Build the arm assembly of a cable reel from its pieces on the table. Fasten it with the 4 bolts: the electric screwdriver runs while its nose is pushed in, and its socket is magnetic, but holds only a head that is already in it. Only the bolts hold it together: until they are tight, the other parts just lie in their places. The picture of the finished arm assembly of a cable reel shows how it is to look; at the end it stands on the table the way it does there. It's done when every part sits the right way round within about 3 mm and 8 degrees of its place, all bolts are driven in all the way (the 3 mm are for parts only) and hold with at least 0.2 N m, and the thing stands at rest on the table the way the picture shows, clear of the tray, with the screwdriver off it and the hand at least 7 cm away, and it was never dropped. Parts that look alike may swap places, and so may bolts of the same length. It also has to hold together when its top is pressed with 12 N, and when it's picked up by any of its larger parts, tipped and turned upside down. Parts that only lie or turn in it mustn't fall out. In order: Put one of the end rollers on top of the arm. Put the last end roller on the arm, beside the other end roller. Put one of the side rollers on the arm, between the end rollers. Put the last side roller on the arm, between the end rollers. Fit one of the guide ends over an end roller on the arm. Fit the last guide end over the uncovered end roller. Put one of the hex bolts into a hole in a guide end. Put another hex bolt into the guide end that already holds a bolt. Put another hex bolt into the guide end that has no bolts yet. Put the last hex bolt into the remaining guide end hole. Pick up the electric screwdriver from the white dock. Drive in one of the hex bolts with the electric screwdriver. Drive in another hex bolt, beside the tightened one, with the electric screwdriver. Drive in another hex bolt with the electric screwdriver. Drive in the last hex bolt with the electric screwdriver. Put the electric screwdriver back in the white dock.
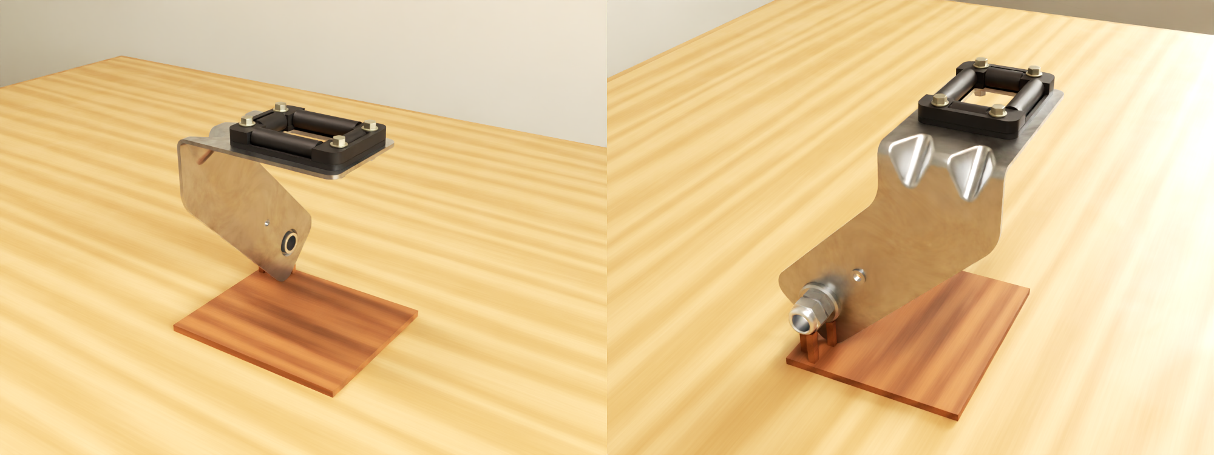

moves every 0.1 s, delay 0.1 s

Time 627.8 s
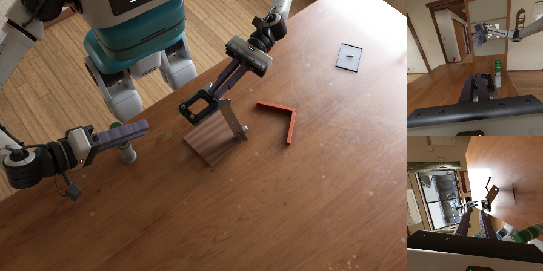C563 R467689352578533553458591504025e361689364 L507709387435516425424497565011e568701511

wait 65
L500501500
L500503499
L499504498
L499504499
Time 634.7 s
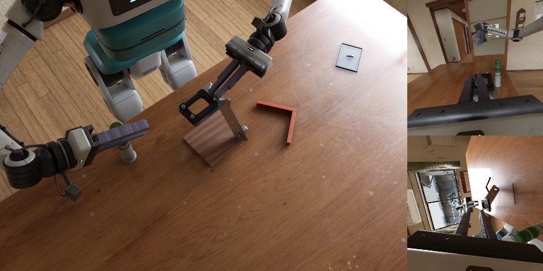C563 R467689352578533553458591504025e361689364 L507710387435516425424497565011e568701511

hold
L500502500
L500502500
L500502500
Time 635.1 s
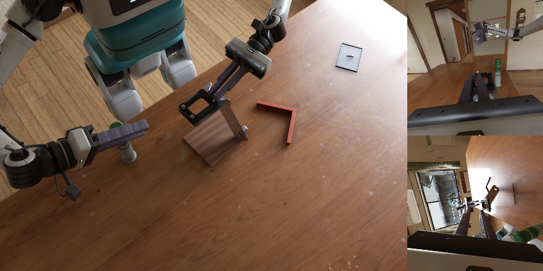C563 R467689352578533553458591504025e361689364 L507711387435516425424497565011e568702511

L501502500
L500503500
L500503500
L500504500
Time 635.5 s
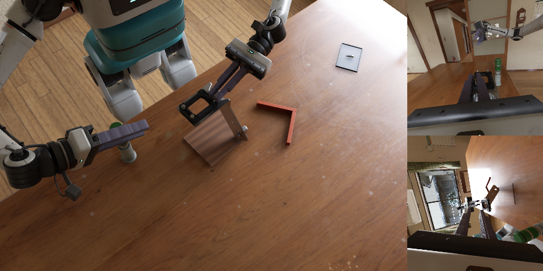C563 R467689352578533553458591504025e361689364 L507712387435516425424497565011e568702511

L500504500
L500505500
L500504501
L500502501
